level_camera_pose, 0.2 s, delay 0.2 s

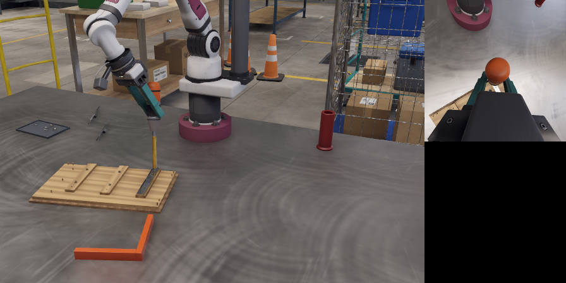R -152 389 1049, 42 89 20, 71 -18 -68, 34. Camera 1318, 0 41 91, 100 1 0
R462597512542589520571482432034

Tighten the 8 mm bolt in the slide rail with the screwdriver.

R462598512542588520571482432024
